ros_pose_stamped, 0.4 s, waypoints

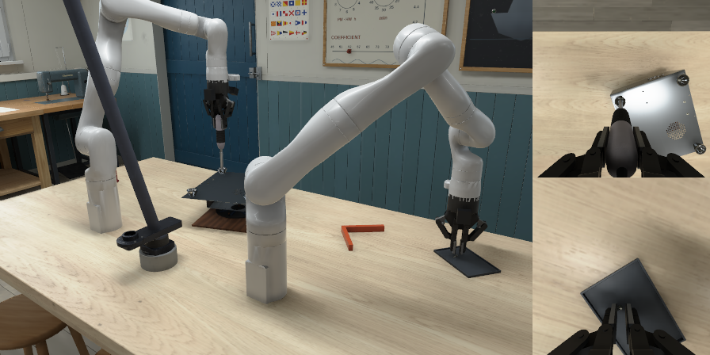R 489 -650 40, 0 0 -100, 34 -94 0, 11. L 453 174 299, 0 0 -100, 0 -100 0, 31. Camera -679 -907 599, 75 58 -31, 61 -79 -2
right_pose: {position: {x: 0.4888, y: -0.6500, z: 0.0398}, orientation: {x: 0.985, y: 0.173, z: 0.000, w: 0.002}}
right_gripper: {position: 0.0110}
left_pose: {position: {x: 0.4534, y: 0.1741, z: 0.2985}, orientation: {x: -1.000, y: 0.000, z: 0.001, w: 0.000}}
left_gripper: {position: 0.0311}

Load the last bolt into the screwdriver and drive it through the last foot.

right_pose: {position: {x: 0.4798, y: -0.6470, z: 0.0471}, orientation: {x: 0.996, y: -0.085, z: -0.001, w: 0.001}}
left_pose: {position: {x: 0.4534, y: 0.1741, z: 0.2994}, orientation: {x: -1.000, y: 0.001, z: 0.002, w: -0.003}}
left_gripper: {position: 0.0213}
